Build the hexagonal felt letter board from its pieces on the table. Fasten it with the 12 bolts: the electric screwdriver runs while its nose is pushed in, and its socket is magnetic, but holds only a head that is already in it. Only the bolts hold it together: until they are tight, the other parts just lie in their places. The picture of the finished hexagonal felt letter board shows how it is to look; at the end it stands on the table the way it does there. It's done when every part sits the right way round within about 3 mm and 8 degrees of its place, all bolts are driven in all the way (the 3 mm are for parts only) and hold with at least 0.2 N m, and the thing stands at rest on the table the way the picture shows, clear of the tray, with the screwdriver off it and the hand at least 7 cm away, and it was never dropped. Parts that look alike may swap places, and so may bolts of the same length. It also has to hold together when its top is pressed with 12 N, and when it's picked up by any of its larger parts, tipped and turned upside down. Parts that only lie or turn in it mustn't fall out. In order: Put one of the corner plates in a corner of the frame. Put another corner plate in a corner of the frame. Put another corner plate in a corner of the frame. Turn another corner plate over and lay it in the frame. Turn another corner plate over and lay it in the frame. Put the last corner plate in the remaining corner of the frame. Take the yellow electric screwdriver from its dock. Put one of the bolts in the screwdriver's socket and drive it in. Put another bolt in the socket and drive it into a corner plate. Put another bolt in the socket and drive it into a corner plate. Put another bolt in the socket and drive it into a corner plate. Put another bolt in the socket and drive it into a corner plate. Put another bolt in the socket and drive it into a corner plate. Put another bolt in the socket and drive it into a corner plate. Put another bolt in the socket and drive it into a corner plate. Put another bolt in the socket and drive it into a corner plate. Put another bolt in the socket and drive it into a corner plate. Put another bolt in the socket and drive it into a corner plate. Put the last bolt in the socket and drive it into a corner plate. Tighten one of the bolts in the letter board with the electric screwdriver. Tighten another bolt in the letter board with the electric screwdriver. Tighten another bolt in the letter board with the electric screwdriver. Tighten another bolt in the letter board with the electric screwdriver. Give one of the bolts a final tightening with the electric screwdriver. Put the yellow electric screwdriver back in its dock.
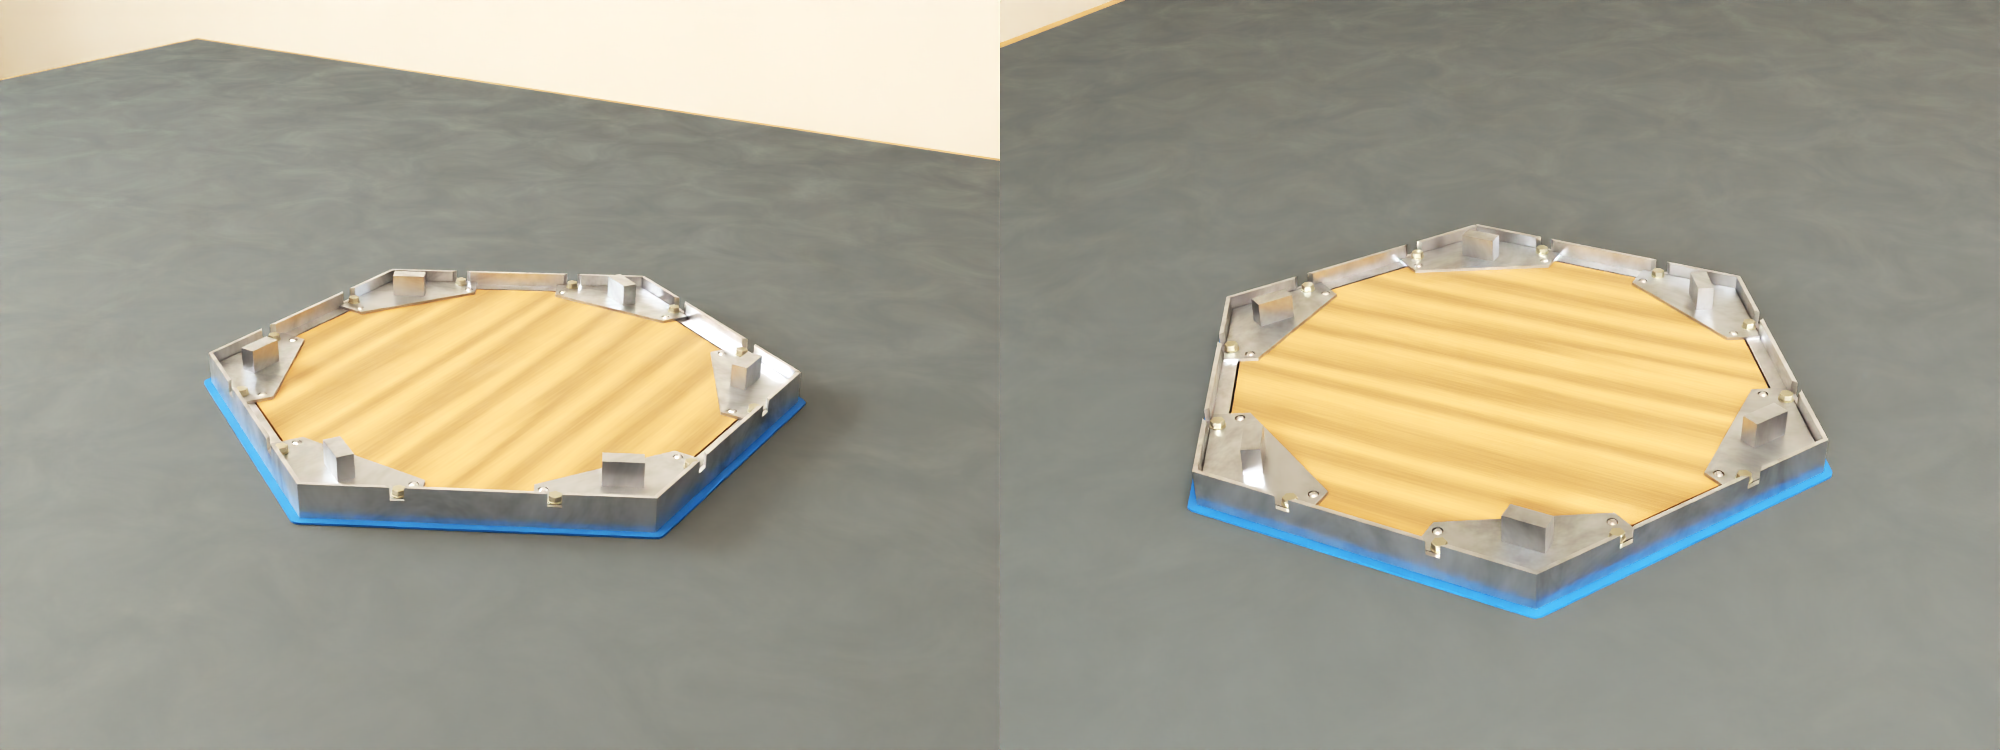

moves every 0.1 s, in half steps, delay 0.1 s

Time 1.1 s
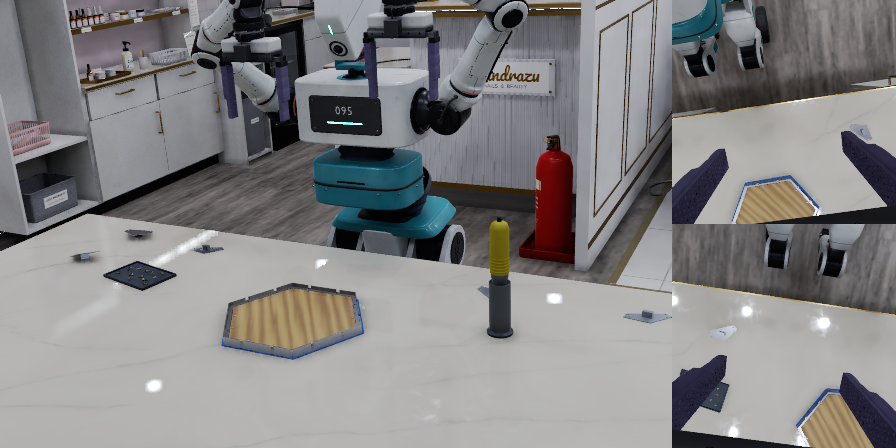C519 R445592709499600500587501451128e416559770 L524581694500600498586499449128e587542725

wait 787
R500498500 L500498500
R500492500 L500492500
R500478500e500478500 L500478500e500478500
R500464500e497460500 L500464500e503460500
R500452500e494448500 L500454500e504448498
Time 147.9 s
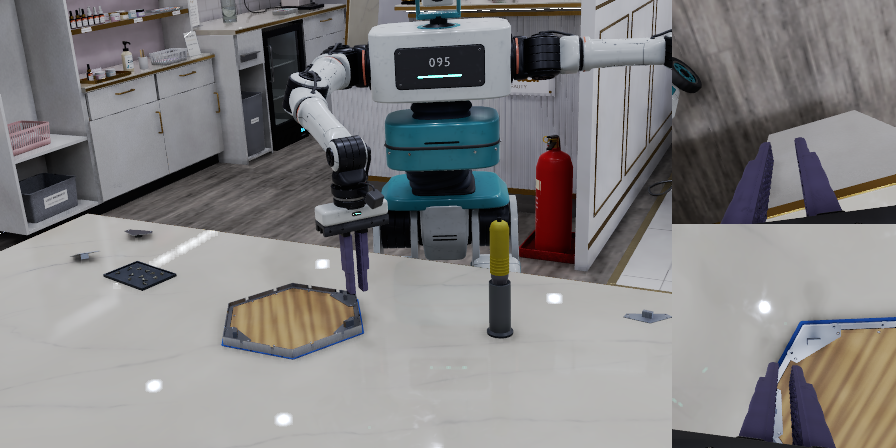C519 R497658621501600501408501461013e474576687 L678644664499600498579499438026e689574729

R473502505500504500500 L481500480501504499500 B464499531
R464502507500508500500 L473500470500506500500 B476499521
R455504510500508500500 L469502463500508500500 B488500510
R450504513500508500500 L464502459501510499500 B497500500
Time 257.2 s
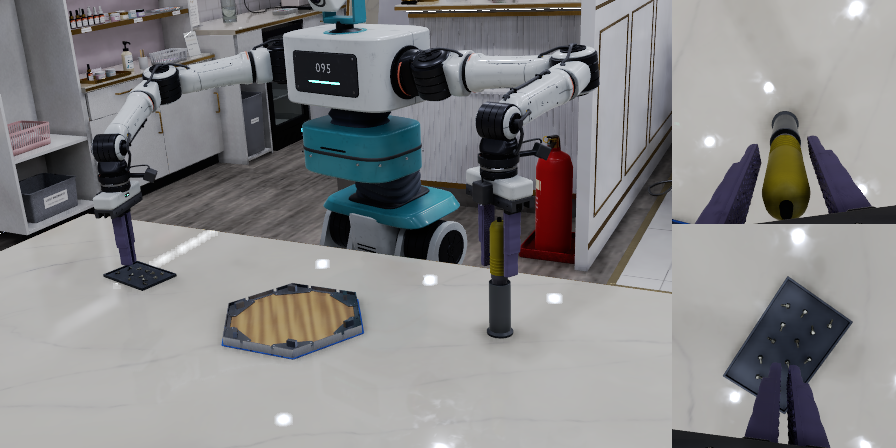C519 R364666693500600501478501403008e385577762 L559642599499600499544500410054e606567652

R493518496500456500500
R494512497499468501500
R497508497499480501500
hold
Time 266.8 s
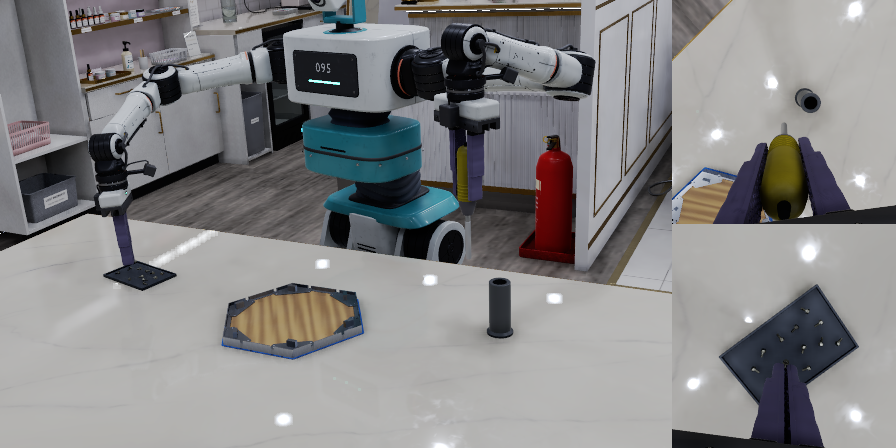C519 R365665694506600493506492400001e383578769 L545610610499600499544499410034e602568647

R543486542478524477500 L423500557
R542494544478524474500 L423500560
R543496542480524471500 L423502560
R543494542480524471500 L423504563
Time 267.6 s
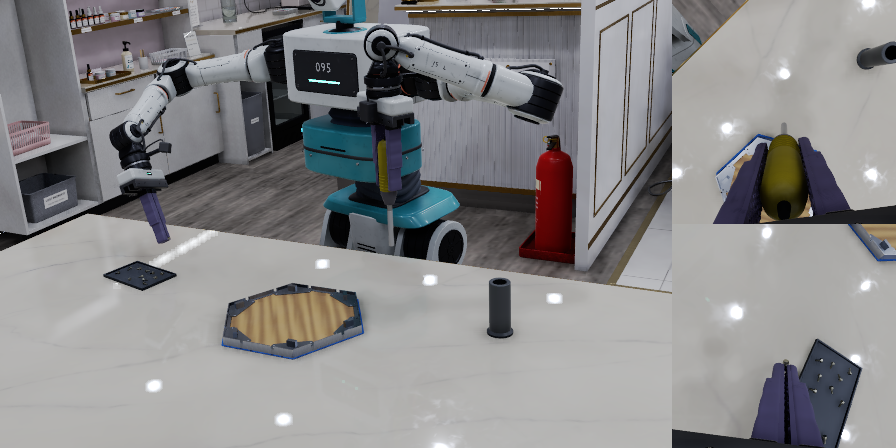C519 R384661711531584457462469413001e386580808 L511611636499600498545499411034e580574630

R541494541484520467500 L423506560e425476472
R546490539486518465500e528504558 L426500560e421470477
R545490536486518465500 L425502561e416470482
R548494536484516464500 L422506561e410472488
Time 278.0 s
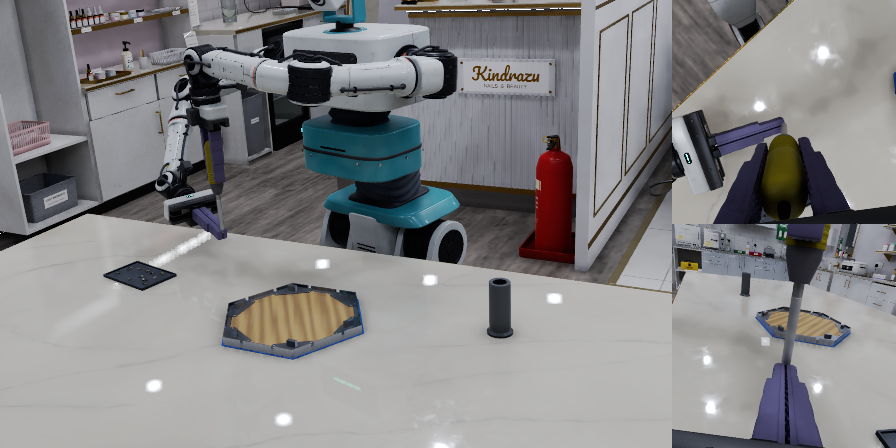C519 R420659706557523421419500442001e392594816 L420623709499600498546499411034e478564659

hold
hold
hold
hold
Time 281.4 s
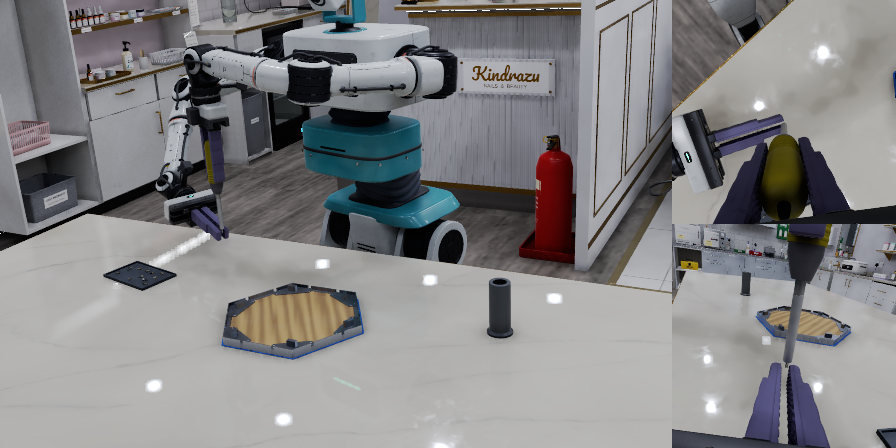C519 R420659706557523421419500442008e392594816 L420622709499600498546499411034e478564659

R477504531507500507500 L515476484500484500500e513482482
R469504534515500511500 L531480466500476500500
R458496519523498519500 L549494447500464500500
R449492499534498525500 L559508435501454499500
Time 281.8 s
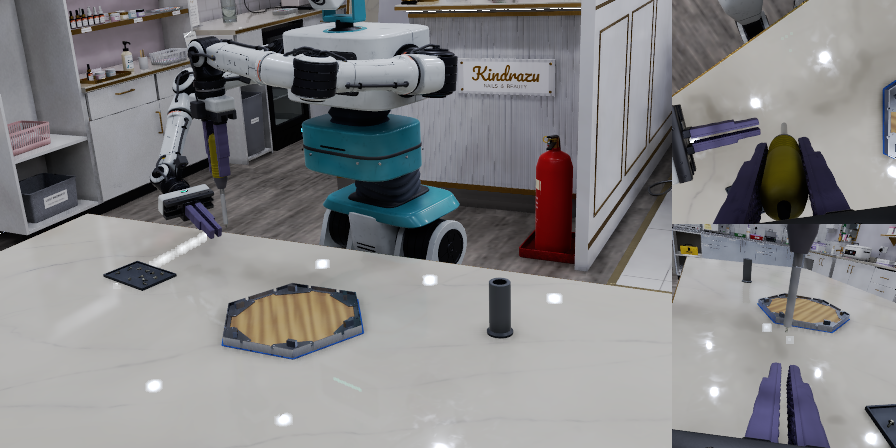C519 R414660712555533423419500442008e392590820 L424618704499600498559499419034e481561655

R440502477538498530500 L565516429501450499500
R433514460540498531500 L568516429501448499500e571506435
R432518456541500532500e466468425 L569516430500444497500
R432514459541500532500 L568514429499442499500
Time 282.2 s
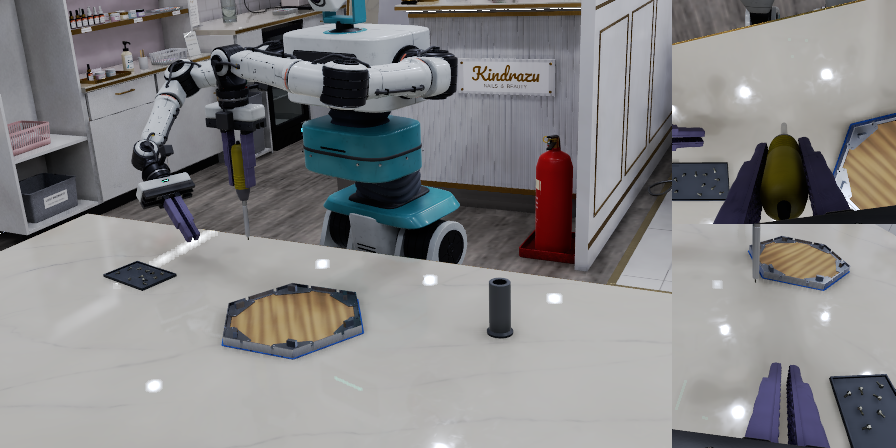C519 R400661707546564438420499440008e388583815 L437622688499600499585500448034e495564640

R430512461541500532500 L568516429500444500500
R430516463544500532500 L569518428501444499500
R430514463542498534500e486458382 L566512428500444497500
R430514463541498532500 L565512429499446499500e587512471
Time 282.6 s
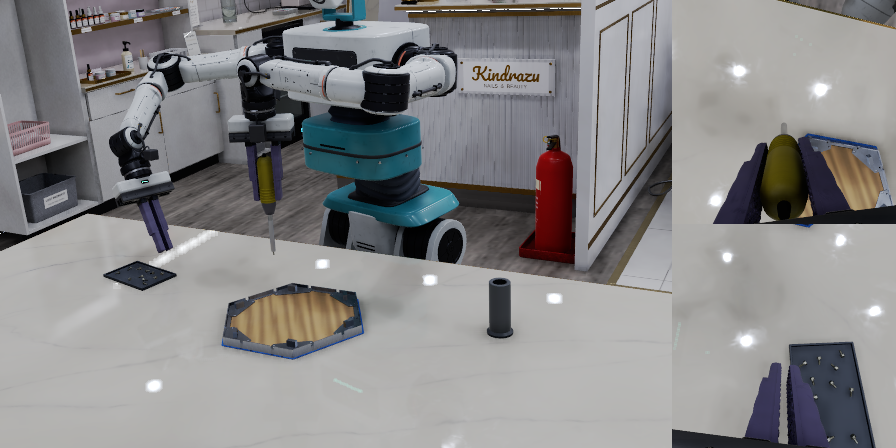C519 R384663699528589463421499439008e382575794 L450626672500600499599500489034e514565628

R429516462540498531500e510476368 L562514432500450500500
R433518463537498528500 L560520438501456499500
R448516465529498524500 L546524450500464500500
R465528479525500517500 L534534466499472499500
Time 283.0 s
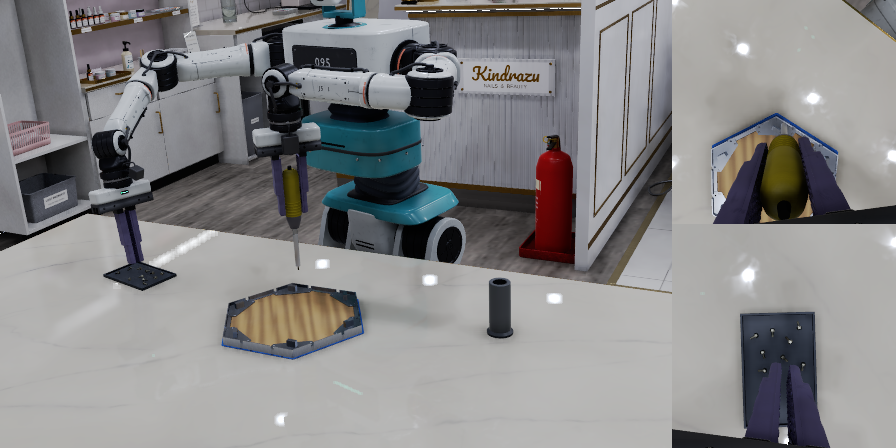C519 R369665691508599490422500437008e383569766 L462630656500600499597500525034e533567623

R478526488515500511500 L518526481499482499500
R490520496507500507500 L507518493500490500500
R496510502 L503508497
L501500499
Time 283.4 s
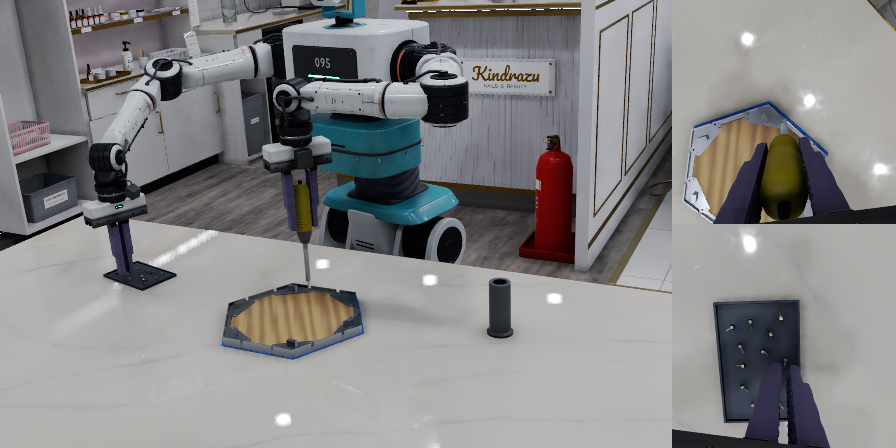C519 R365669689501600501422501438008e388572753 L466636652501600499593500537034e539570622

hold
hold
hold
hold
hold
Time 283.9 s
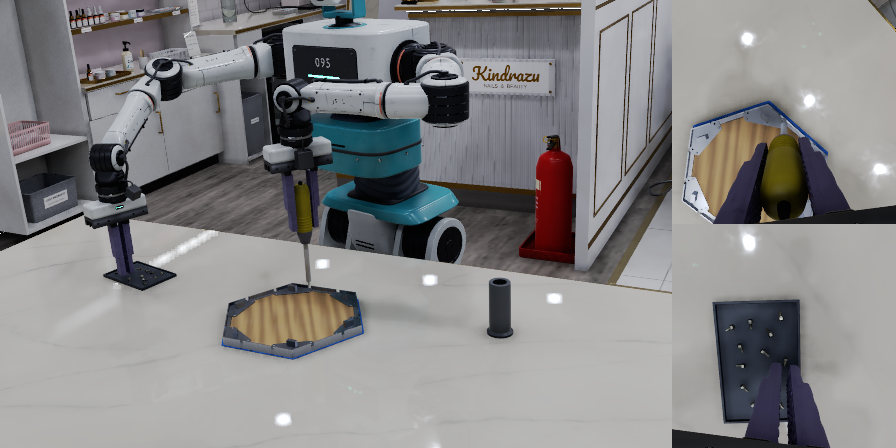C519 R365670689500600501422501438008e388573753 L466636652501600499593500537034e540570622

hold
hold
hold
hold
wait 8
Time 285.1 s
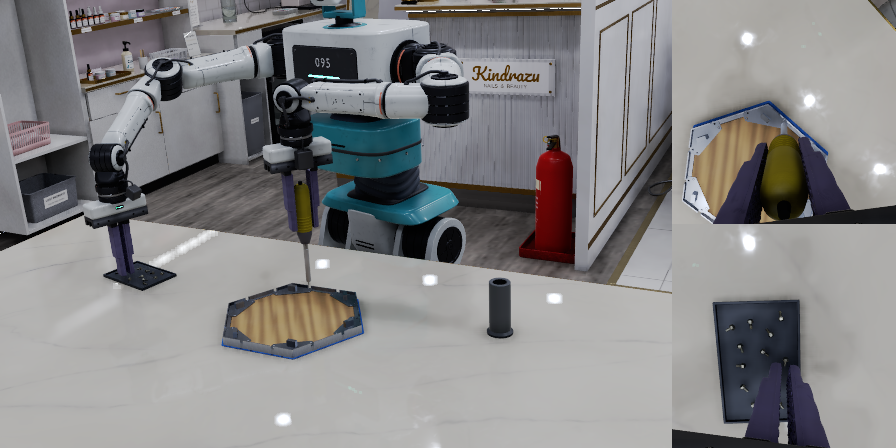C519 R365670689500600500422501438008e388573753 L466636652501600499593500537034e540570622

hold
hold
hold
hold
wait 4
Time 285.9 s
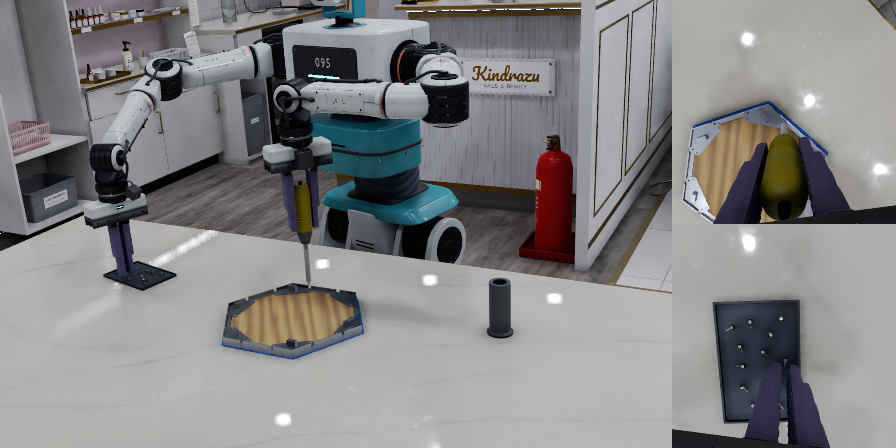C519 R365670689500600500422501437008e388573753 L466636652501600499593500537034e540570622

hold
hold
hold
hold
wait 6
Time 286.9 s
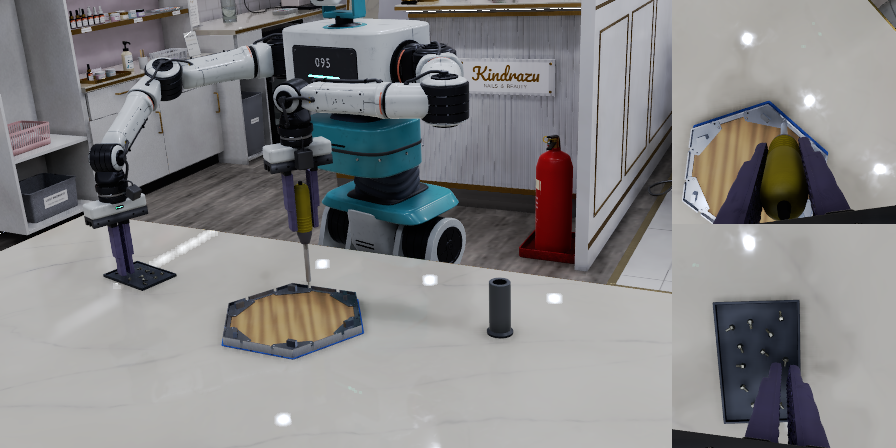C519 R365670689500600500422501437008e388573753 L466636652501600499593500537034e540570622

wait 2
R500506500500498500500 L497502503
R500516503 L496506507
R500520503 L497508506
R500516503 L499506501
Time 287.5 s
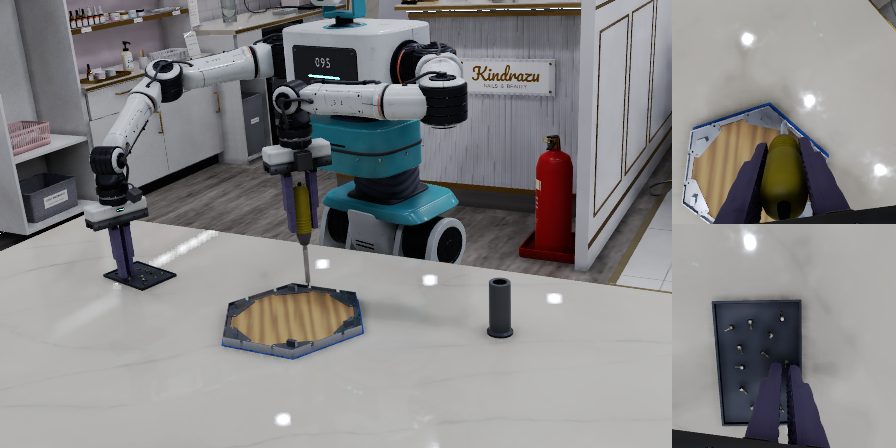C519 R365672689501600501423501437008e388573752 L465637652501600499593500537034e539571622

R500510500 L500504500500498500500
hold
hold
hold
hold
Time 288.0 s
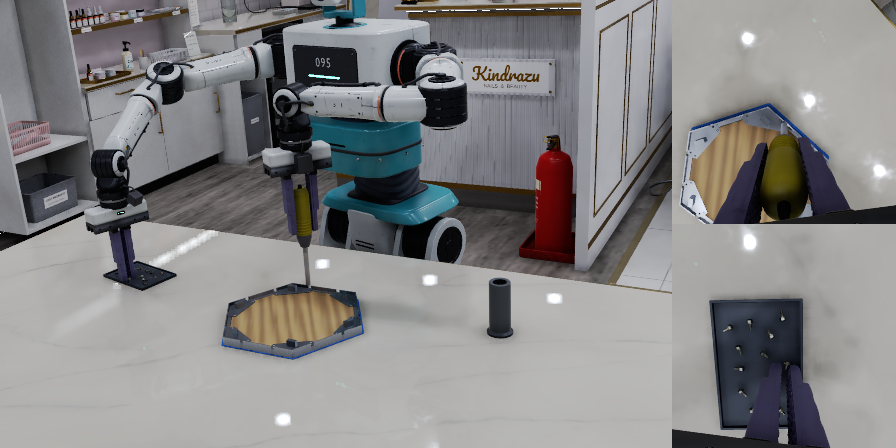C519 R365673689500600501422501437008e388575752 L465638652501600499593500538034e539571622

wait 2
L499500499
L499504499
L500506500
L499504501
L499504501
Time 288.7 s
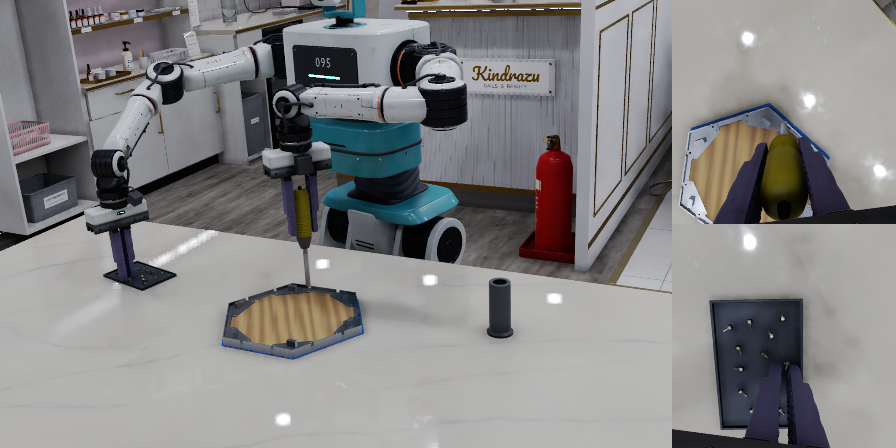C519 R365673689500600501422501437008e388575752 L465639652501600499593500538034e539572622

hold
L500504500
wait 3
L500500500
L500496500
hold
L497498500
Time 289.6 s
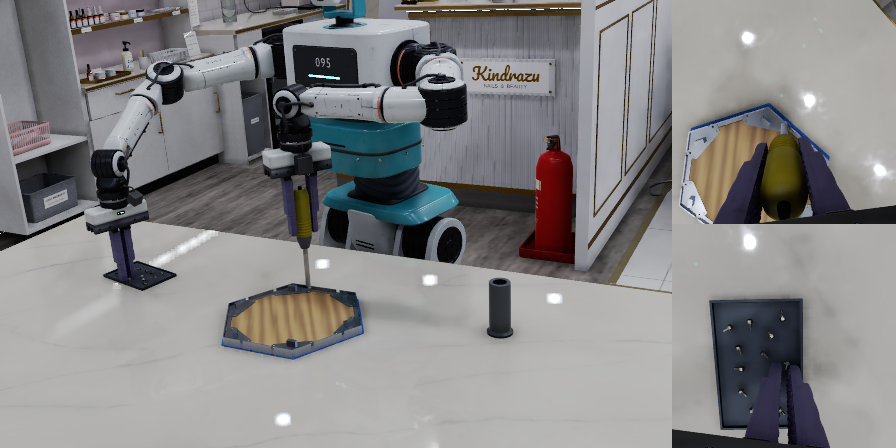C519 R365673689500600501422501437008e388575752 L465639653501600499593500538034e539572622

L497500500
L499502499
L500502500
L500502500
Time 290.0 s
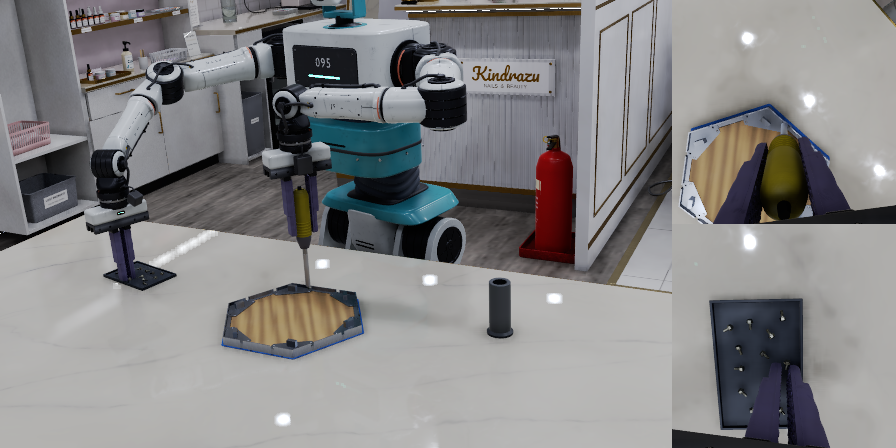C519 R365673689500600501422501437008e388575752 L465639653501600499593500538034e538572622

hold
hold
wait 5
R500504500500500500492 L499500499
L497504500
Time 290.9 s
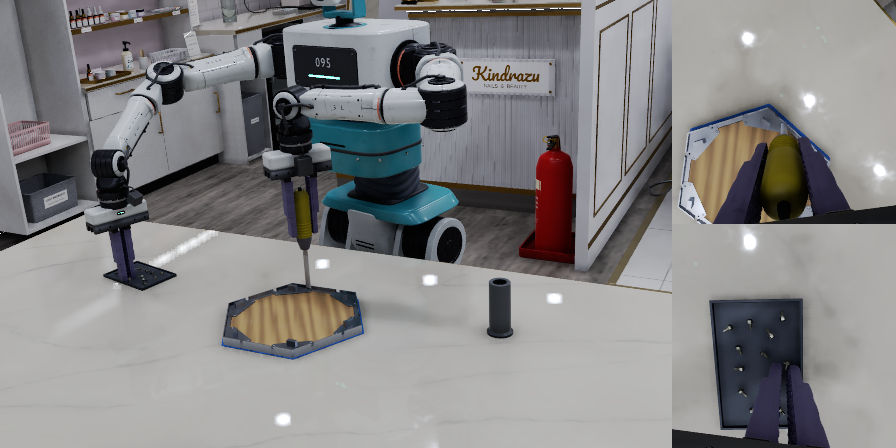C519 R365673689500600501422501437008e388575752 L465639653501600499593500538034e538572622

L499508501
L499508501
hold
hold
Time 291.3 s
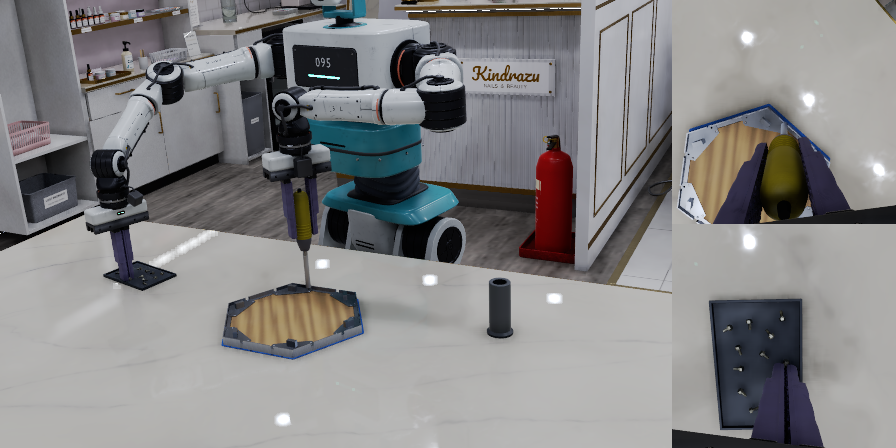C519 R365673689500600501422501437001e388575752 L465640653501600499593499538034e538572622

L499508501
hold
L500506500
L500506500
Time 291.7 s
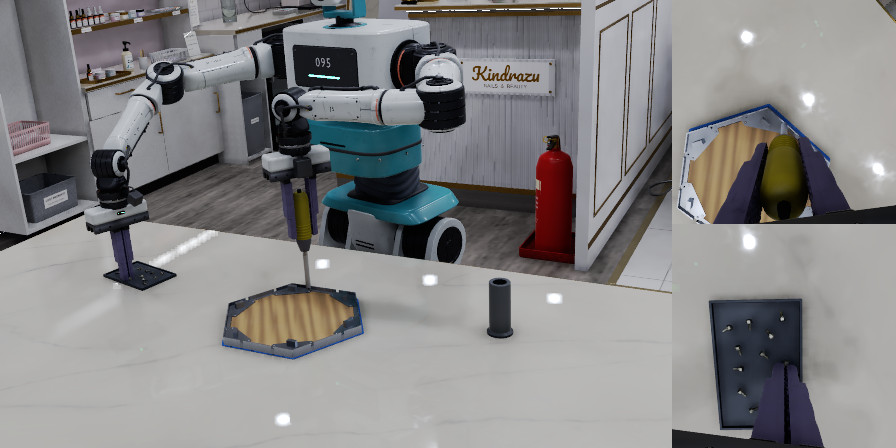C519 R365673689500600500422500437001e388575752 L465640653501600498593499538034e538573622

hold
hold
hold
hold
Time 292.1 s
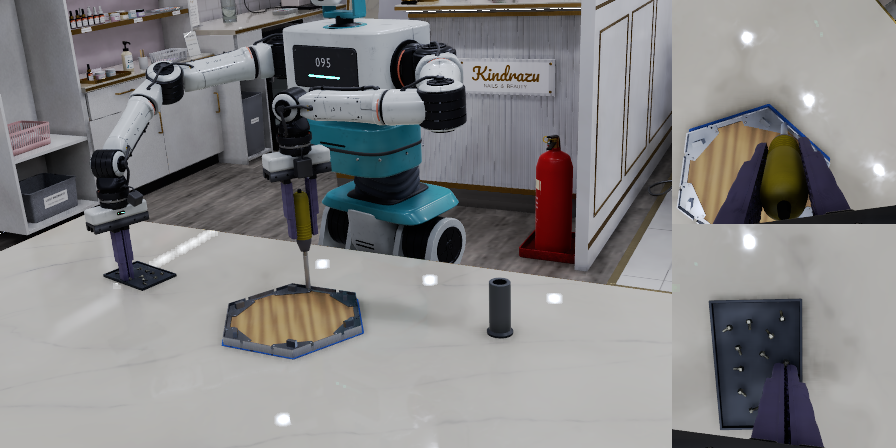C519 R365673689500600500422500437001e388575752 L465640652501600499593499538034e538573622

hold
hold
R501498501 L500506500500498500500
R501490501 L499506501500494500500
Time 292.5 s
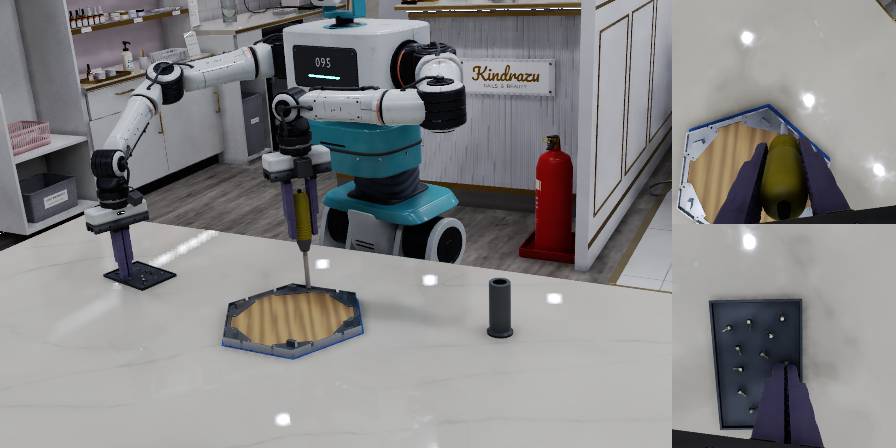C519 R365673689500600500422500437001e388575752 L465640652501600499593499538034e538573622

R503472500494500495500 L500508500500490500500
R507456501485500489500 L500508500501484501500
R521456516474502481500 L501506501501482501500
R540464534466502475500 L501506501499482501500
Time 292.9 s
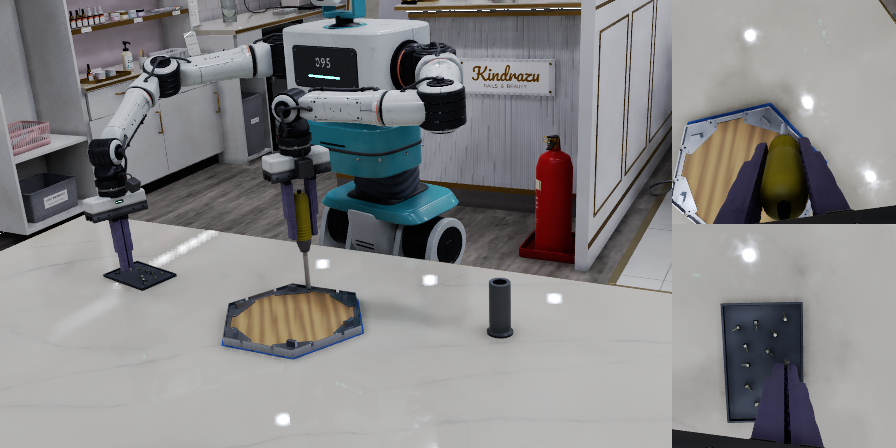C519 R366666690505600493422499437001e386572757 L465640652501600499589499547034e538573622

R549476547462502470500 L500506503500482500500
R552486550460502466500 L500506500500482500500
R549492550459502465500 L500508500500482500500
R549490550458502466500 L500506500500482500500
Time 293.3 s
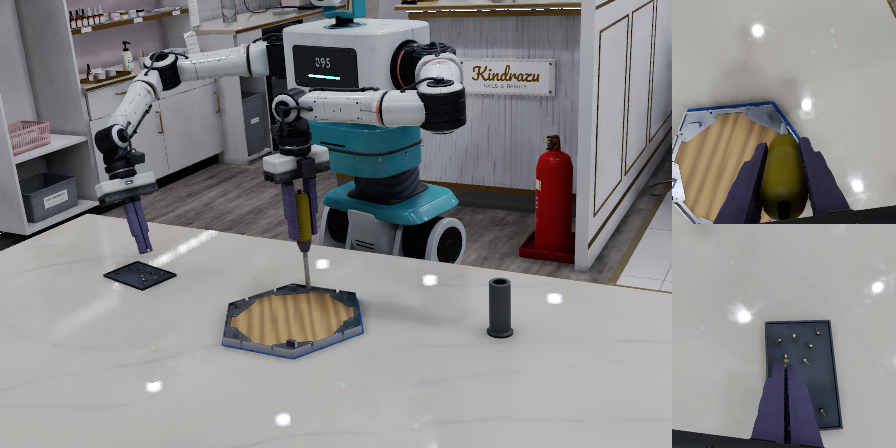C519 R377662700526590465421498439001e381573785 L465641652501600499581499558034e538573622

R547490549458502466500 L500506500500482500500
R549488547459500468500 L500506500500482500500
R547488549459500468500 L500504500500484500500
R549486553460502466500 L500498500500488500500
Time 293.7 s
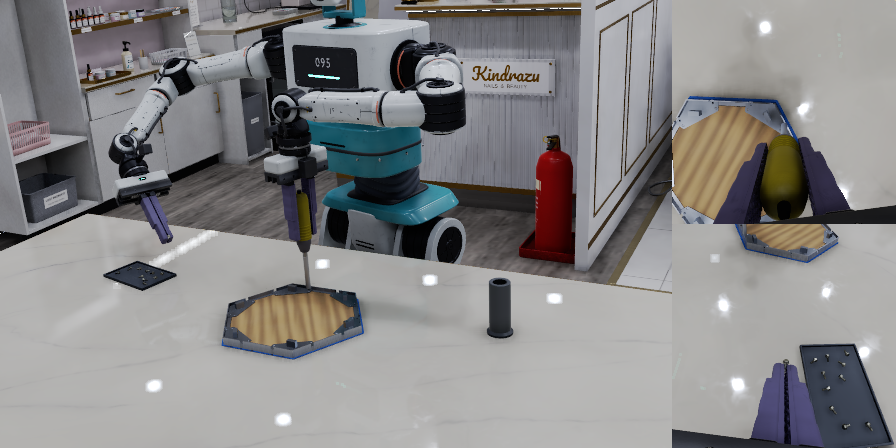C519 R388660710544566439420498440001e386580809 L465641651502600499573499568034e538574622

R549486556460502466500 L500496500499492501500
R549486556460500469500
R543486551466500475500
R535488545477500481500
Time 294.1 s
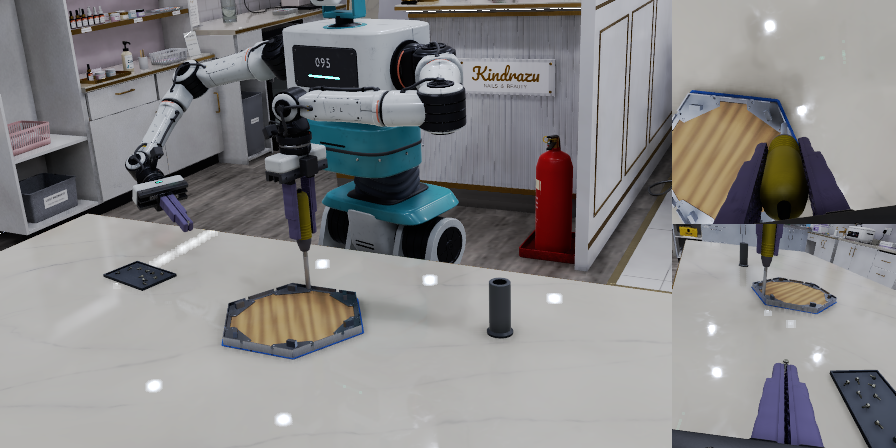C519 R399658721555535424419499442001e393585821 L465640651502600499569500572034e538573622

R526492534485500489500
R518498525
R512500514499498499500 L499498501
hold
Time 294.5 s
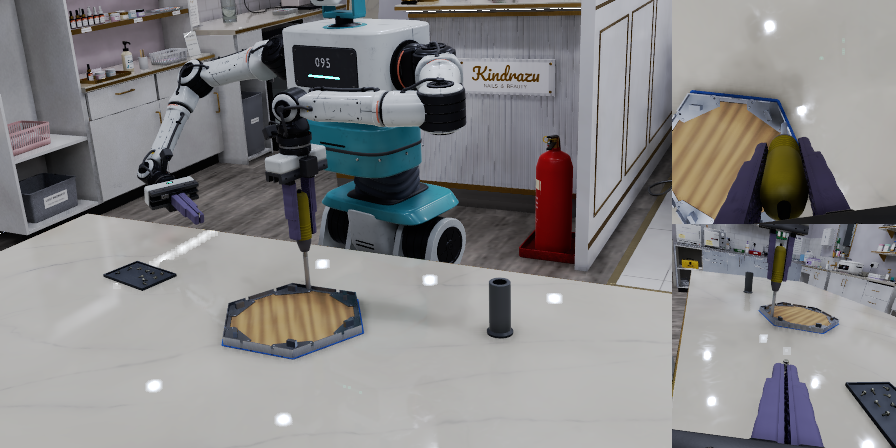C519 R404656728556524421418499442001e395585826 L465640651502600499569499572034e538574622

hold
L500498500
hold
L500500500
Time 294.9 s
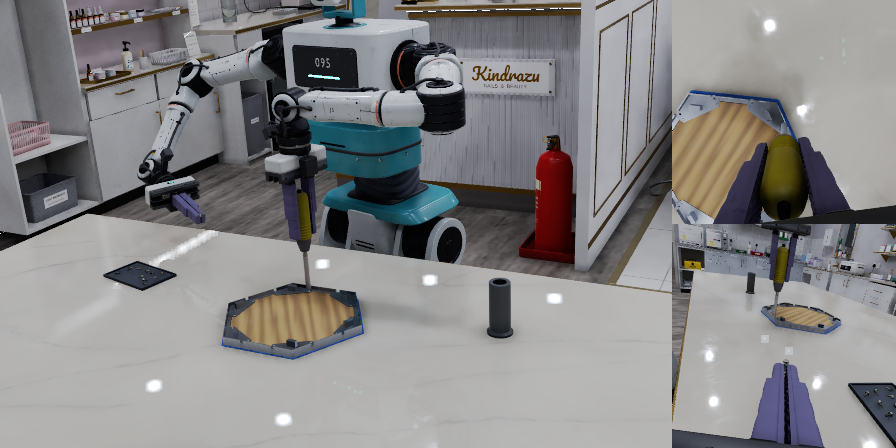C519 R404656728557523421419499442001e395585826 L465640651502600499570500572034e538573622

L500510500
L500520500e500504500
Re496494496 L500512500
L500494500
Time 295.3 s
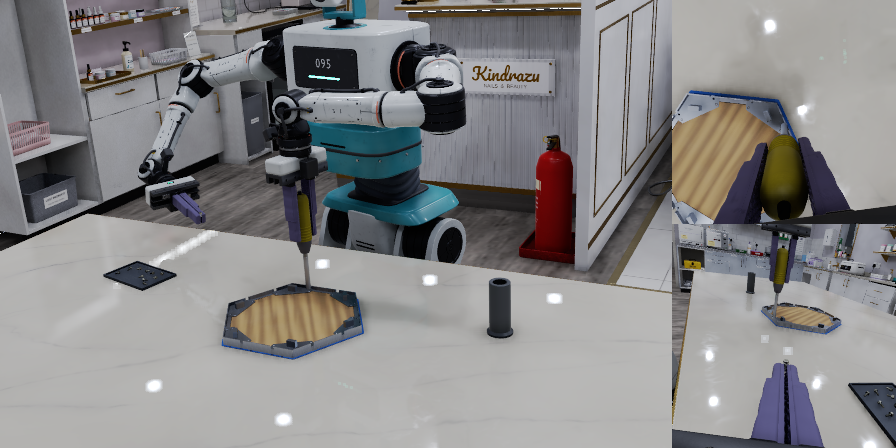C519 R404656728557523421419499442001e395586826 L465641651502600499569500572034e538574622

L500494500
hold
hold
hold
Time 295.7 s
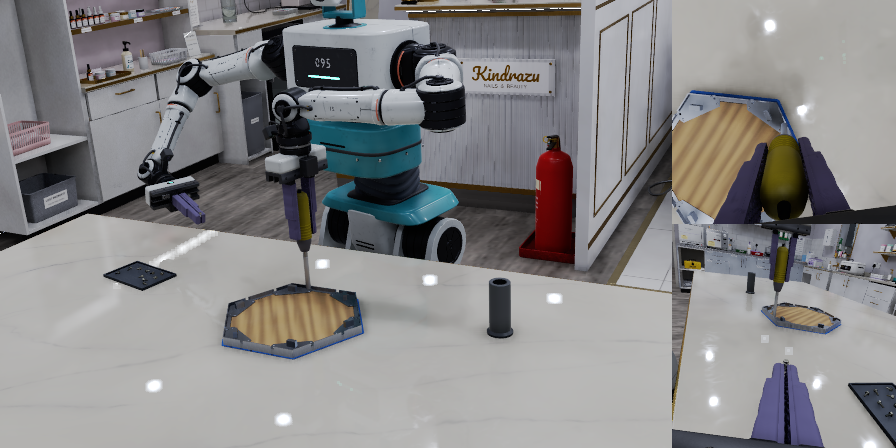C519 R404656728557523421419499442001e395585825 L465640651502600499570500572034e538572622

hold
L500504500
L500516500
L500520500
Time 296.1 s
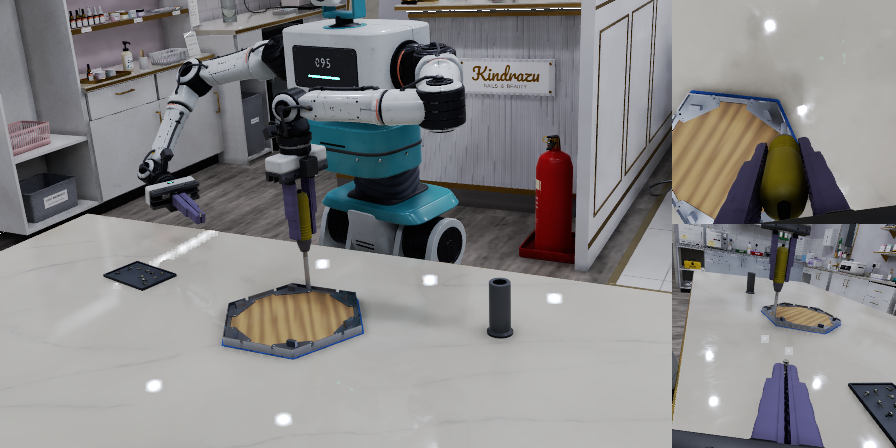C519 R404656728557523421419499442001e395585825 L465641651502600499570500572034e538572622

L500502500
L500494500501500501500
L500496500
L500500500
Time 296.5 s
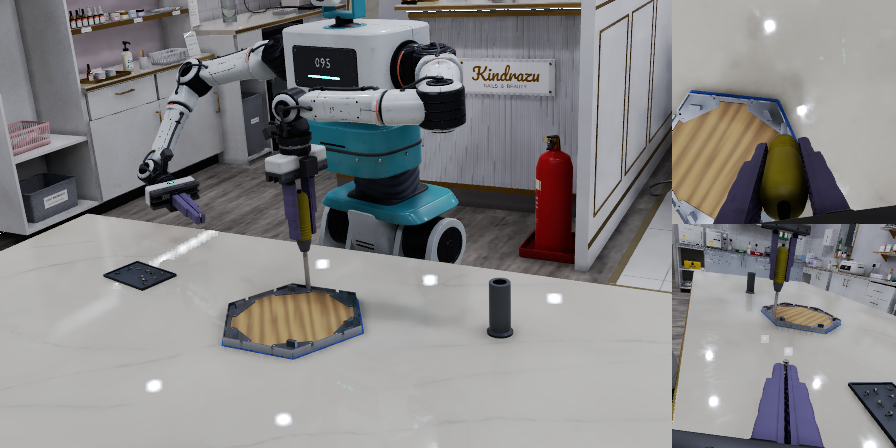C519 R404656728557523421419500442001e395585825 L465640651502600499569500572034e538573622

hold
hold
hold
L500508500
L500520500
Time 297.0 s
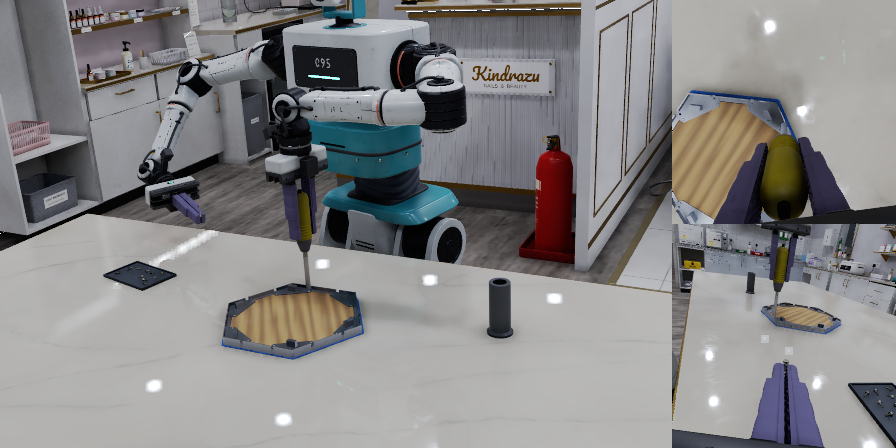C519 R404656728557523421419499442001e395585825 L465640651501600499570500572034e538573622

L500514500
L500496500
L500492500
hold
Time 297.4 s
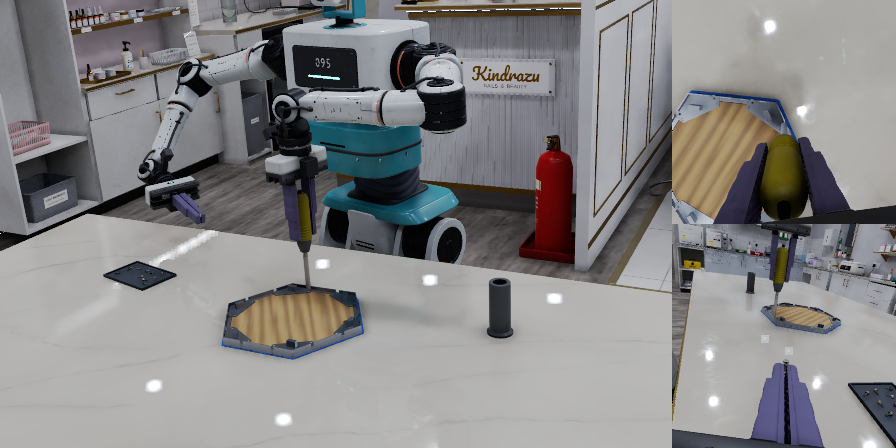C519 R404656728557523421419499442001e395585825 L465640651501600499569500572034e538573622

hold
hold
hold
L499500501500504500500
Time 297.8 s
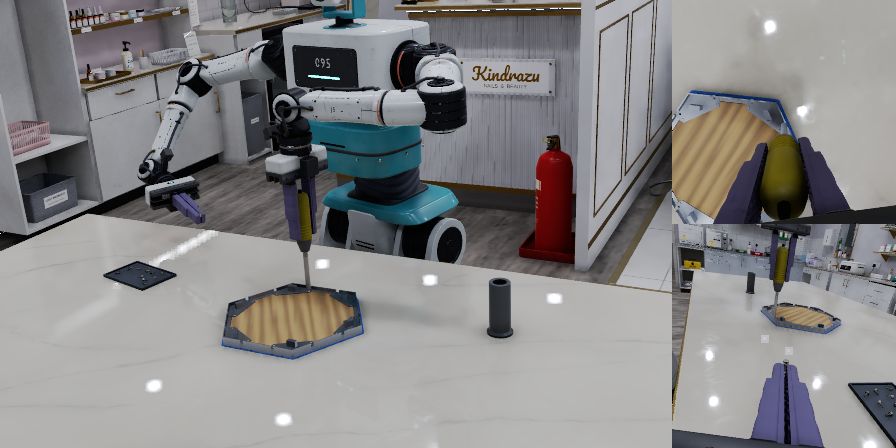C519 R404656728557523421419499442001e395585825 L465640651501600499569500572034e538573622

L499500501500522500500
L500500500500546500500
L500500500501576501500
L500500500501598501500e501496499
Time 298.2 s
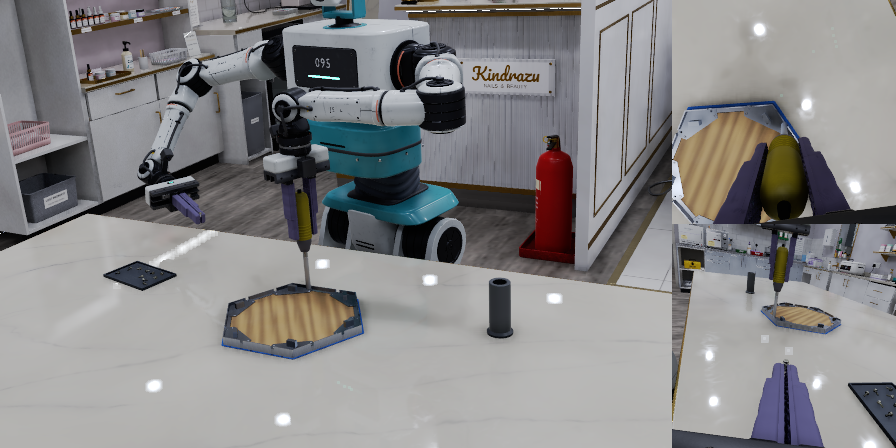C519 R404656728557523421419499442001e395585825 L465640652501600499585500552034e538573622

Re501500501 L500500500500606500500
L500500500500608500500
L499500499499608501500
L499500499500608500500
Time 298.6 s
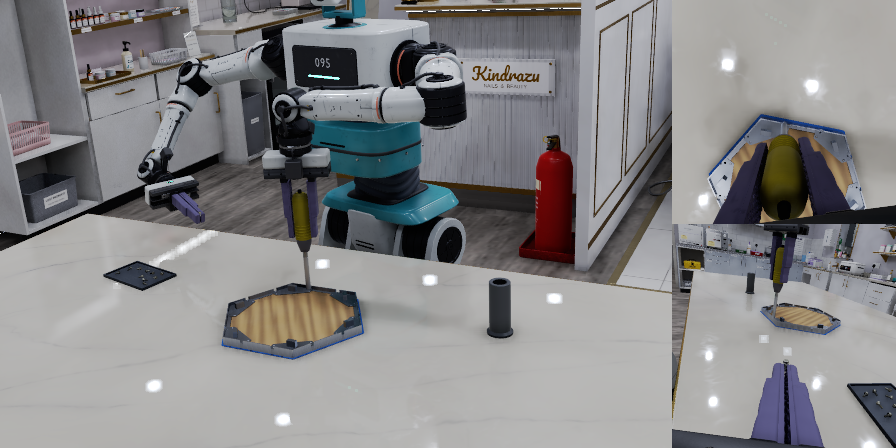C519 R404656728557523421419499441001e395585825 L467640655500600498597499475034e538571622

L499500499500608500500
L499500499499608501500
L500500500499608501500
L499500499499608501500
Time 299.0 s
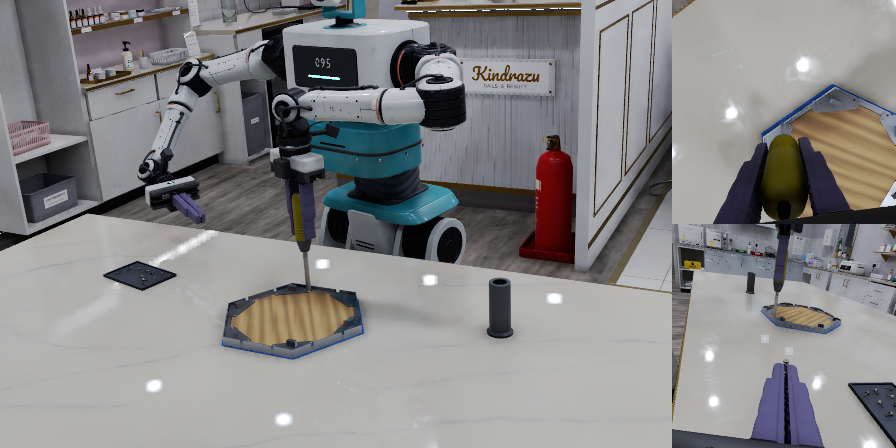C519 R404656728557523421419499442001e395585825 L470640656499600499548499412034e538572622

L499500499500608503500e503494500
L499500499500608503500
L499500499499608501500
L497500500499608501500
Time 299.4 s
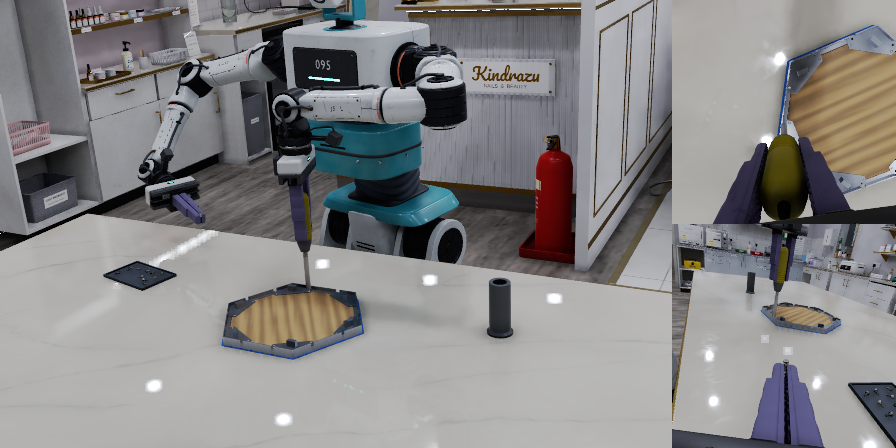C519 R404656728557523421419499442001e395585826 L473640654499600500468500405034e538571622

L497500500499608501500e500494500
L497500500500608503500
L497500500500608503500
L497500500500608503500
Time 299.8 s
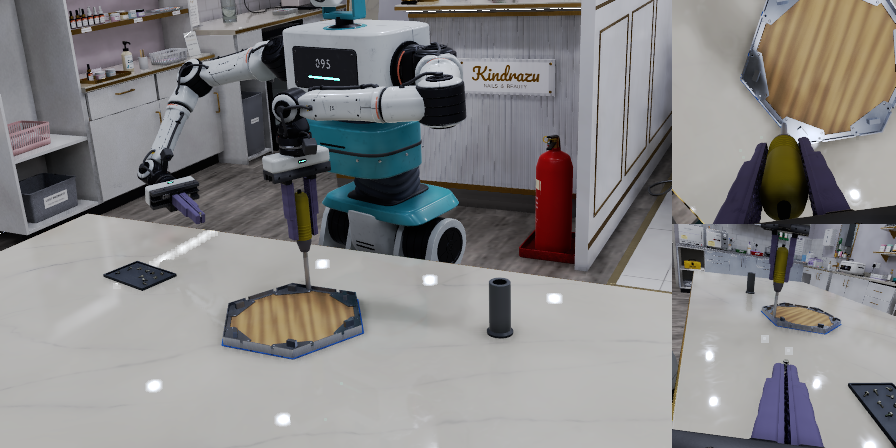C519 R404656728557523421419499442001e395585825 L473640651500600501409500458034e538571622

L497500500500608503500e503496500
L497500500500608503500
L497500500500608503500
L497500500500608503500e503498500
